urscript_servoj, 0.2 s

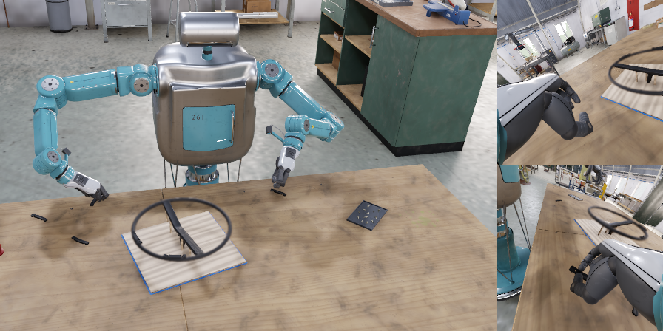R joints 11 89 -28 92 137 -64 -70, 346 -422 50, -31 22 -92, 55 83 2, 0, tips 18 36 106, 19 58 107, 7 45 63. L joints 52 45 -38 120 47 -67 48, 544 144 170, 11 -37 -92, -96 19 -19, 13, tips 18 -27 107, 17 -66 108, 6 -44 74. Torso joints 235. Base. Camera 1862 -316 1093, -82 23 -52, 24 97 5
servoj([0.1999, 1.5519, -0.4930, 1.6000, 2.3892, -1.1157, -1.2167]) # right
rq_move(254) # right
set_thumb([0.018, 0.036, 0.106]) # right
set_index([0.019, 0.058, 0.107]) # right
set_middle([0.007, 0.045, 0.063]) # right
servoj([0.9130, 0.7883, -0.6712, 2.0890, 0.8251, -1.1714, 0.8324]) # left
rq_move(221) # left
set_thumb([0.018, -0.027, 0.107]) # left
set_index([0.017, -0.066, 0.108]) # left
set_middle([0.006, -0.044, 0.074]) # left
set_torso([0.235])
set_base([0.000, 0.000, 0.0000])

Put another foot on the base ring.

servoj([0.2143, 1.5614, -0.4803, 1.7105, 2.4315, -1.0674, -1.0033]) # right
rq_move(255) # right
set_thumb([0.019, 0.041, 0.103]) # right
set_index([0.019, 0.054, 0.105]) # right
servoj([0.8665, 0.7635, -0.6307, 2.0673, 0.8702, -1.1344, 0.9105]) # left
rq_move(222) # left
set_index([0.017, -0.067, 0.108]) # left
set_middle([0.006, -0.044, 0.073]) # left
